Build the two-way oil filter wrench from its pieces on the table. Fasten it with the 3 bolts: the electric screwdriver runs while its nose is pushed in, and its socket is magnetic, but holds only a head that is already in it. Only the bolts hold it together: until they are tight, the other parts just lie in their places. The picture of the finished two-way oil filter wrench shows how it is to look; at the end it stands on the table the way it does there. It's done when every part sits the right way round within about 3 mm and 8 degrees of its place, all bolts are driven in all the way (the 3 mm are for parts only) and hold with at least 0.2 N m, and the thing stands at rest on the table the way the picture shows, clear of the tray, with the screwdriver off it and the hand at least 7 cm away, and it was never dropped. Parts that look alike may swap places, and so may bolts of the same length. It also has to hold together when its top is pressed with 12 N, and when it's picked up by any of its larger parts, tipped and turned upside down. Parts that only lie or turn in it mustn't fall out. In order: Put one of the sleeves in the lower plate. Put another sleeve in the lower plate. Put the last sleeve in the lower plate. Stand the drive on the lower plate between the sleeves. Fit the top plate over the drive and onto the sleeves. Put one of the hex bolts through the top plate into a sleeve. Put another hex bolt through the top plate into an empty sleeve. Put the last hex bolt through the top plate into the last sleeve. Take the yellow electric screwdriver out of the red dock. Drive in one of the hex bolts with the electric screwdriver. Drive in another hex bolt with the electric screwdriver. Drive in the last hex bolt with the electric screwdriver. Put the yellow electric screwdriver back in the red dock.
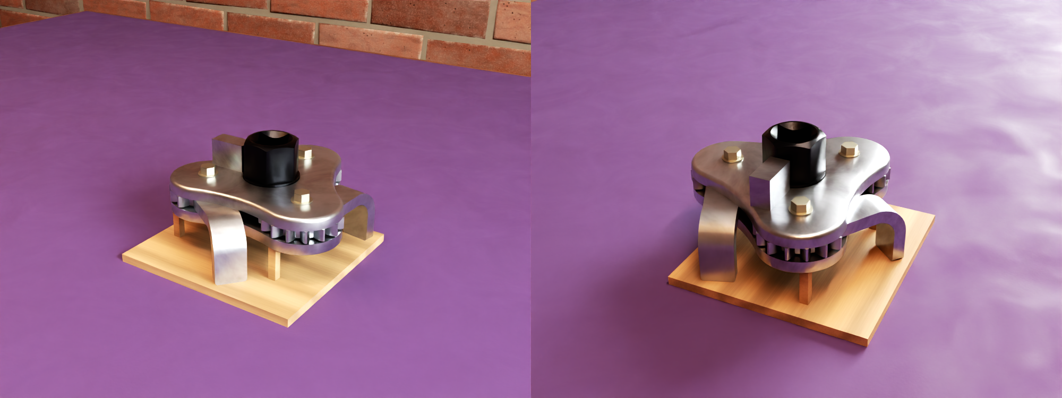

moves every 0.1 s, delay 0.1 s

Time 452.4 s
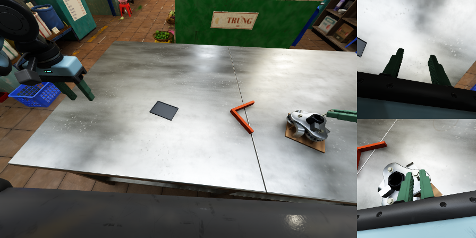C555 R641590322462559571588500547014e647532211 L422573322500600501400500503049e370539268

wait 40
R500501500
R500503500
R499505501
R499505501
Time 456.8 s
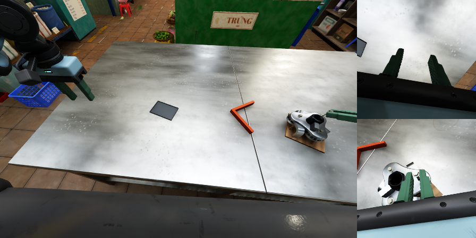C555 R641591322462559571588500547014e647533212 L422573322500600501400500503049e370539268

R500505500
R501503499
R501501499
R501500499499500499500
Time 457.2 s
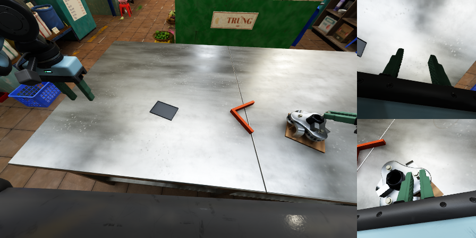C555 R641593322462559571588500547014e647533212 L422573322500600501400500503049e370539268

R501500499498500498500
R500500500495500497500
R499501502492500496500
R498501503494500497500
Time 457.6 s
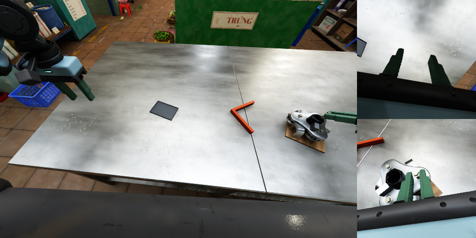C555 R641593322463562569588500547014e647533212 L422573322500600501400500503049e370539268

R498502502496500498500
R499503501
R500504500
R500503500
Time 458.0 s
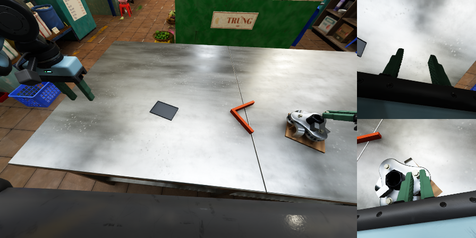C555 R640594323466568564588500547014e647535214 L422573322500600501400500503049e370539268

R500504500
R500505500
R500505500
R500504500
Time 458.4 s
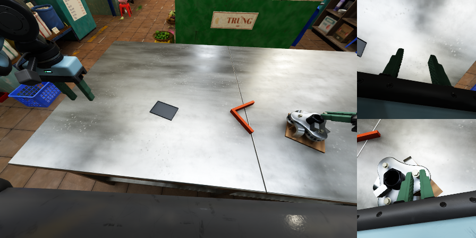C555 R640596323466568564588500547014e647536214 L422573322500600501400500503049e370539268

R500503500
R500503500
R500503500
hold
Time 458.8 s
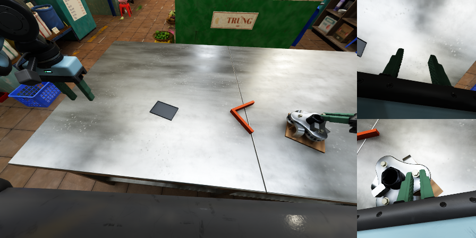C555 R640597323466568564588500547014e647536215 L422573322500600501400500503049e370539268

hold
hold
hold
Re500495501
Le500499500
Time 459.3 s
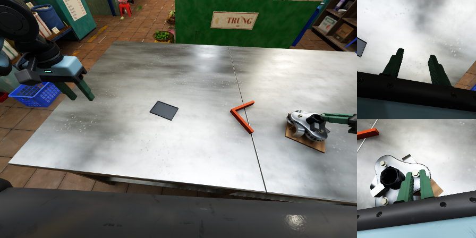C555 R640599323465568565588500547014e647537215 L422575323500600501400500503049e370539268

hold
hold
hold
hold
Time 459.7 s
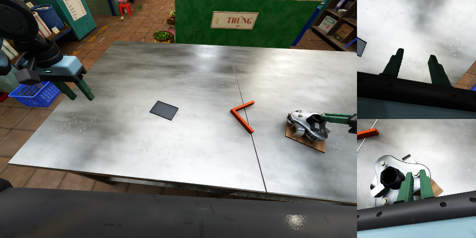C555 R640597323465568564588500547014e647536215 L422573322500600501400500503049e370538268

hold
hold
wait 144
R500500500500500500514
R500500500500500500506
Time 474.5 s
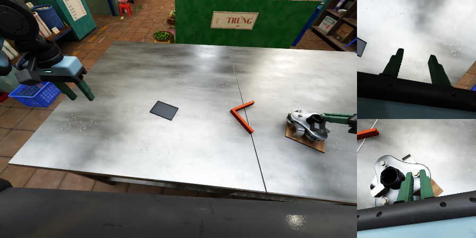C555 R640597323466568564588500547016e647536215 L422573322500600501400500503049e370538268

hold
hold
R500498499
R501490497
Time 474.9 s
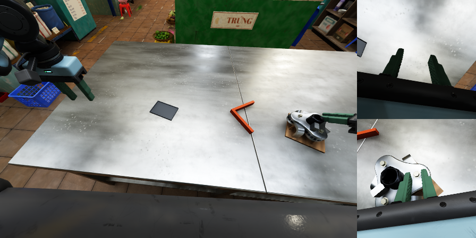C555 R640597323465568564588500547020e647536215 L422573322500600501400500503049e370538268

R503480496
R504471494499499498500
R505468493499497496507
R509475489498495492500
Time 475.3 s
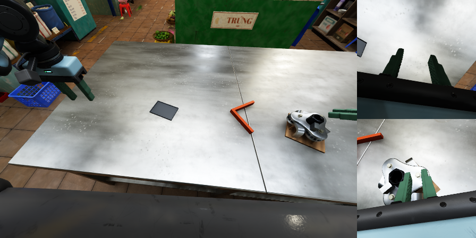C555 R642586320466570563587498549020e647530211 L422573322500600501400500503049e370538268

R513485485496493488513
R515490484495491486500
R515491484495490485506
R515492483495490486500
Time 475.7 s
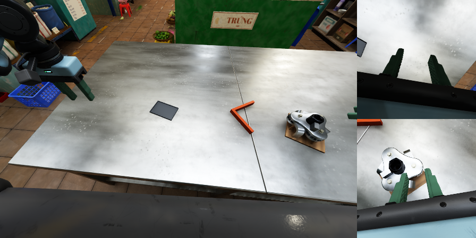C555 R648580314474579555578484560039e646524209 L422573322500600501400500503049e370538268

R515492483495490487505
R515491484494490487500
R515492484494490487506
R515492483494489487500
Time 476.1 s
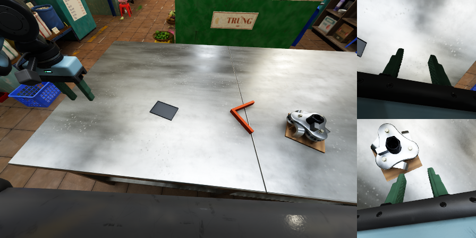C555 R654577307482587546566476571049e645521208 L422573322500600501400500503049e370538268

R515492483493489488506
R515493483493489489500
R515494483492488489506
R515493483492488489500
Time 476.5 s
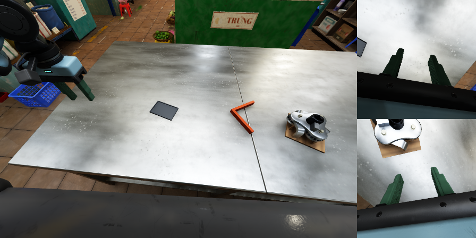C555 R661573299492594533546474585062e644516207 L422573322500600501400500503049e370538268

R515494483492488490505
R515495483492488490500
R515495483491488490500
R515495483491488491500
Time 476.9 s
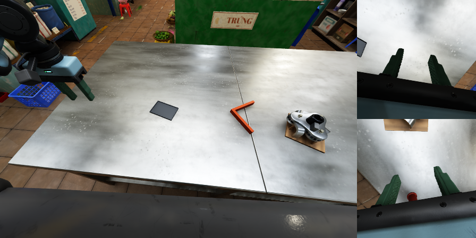C555 R667571292501597523528478593067e643514206 L422573322500600501400500503049e370538268

R515496483491488492504e499497500
R515497482490488492500
R516497481490488492500
R519496478490488493500
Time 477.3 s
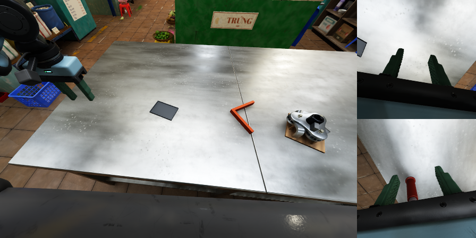C555 R675569284511599508505491599071e642511207 L422573322500600501400500503049e370538268

R522496476491489494500
R525498478494493496500
R528499481
R527501489
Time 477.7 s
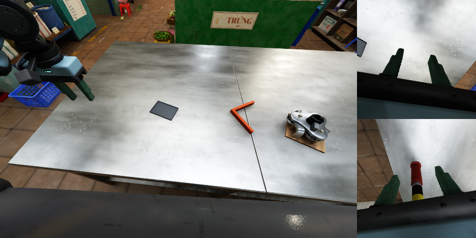C555 R686568274517599501494500600071e641509205 L422573322500600501400500503049e370538268

R522503497
R513502501
hold
R500500500500500499500
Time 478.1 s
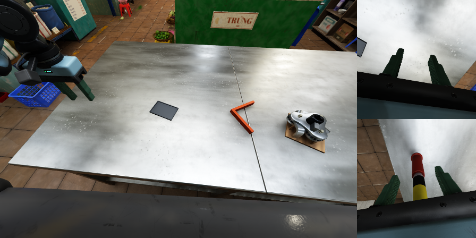C555 R692569274517599501494500600071e642511207 L422573322500600501400500503049e370538268

hold
R500500500
hold
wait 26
R501500500500500500493
